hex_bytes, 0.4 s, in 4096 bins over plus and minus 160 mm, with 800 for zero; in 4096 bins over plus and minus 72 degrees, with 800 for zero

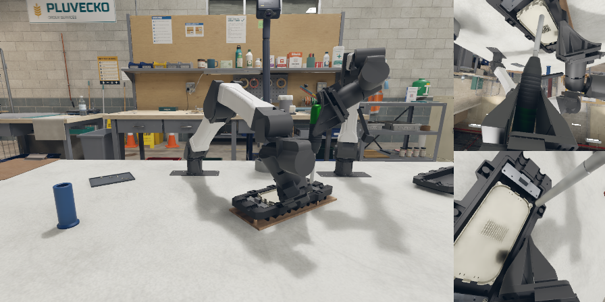R 206 260 624, 55 80 22, 83 -50 -25, 2. L 250 103 686, -84 53 11, -18 -8 -98, 35. Camera 312, 0 22 98, 100 0 0

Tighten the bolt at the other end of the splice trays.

800800800800800800F927FB7FE7FF800800800AB9
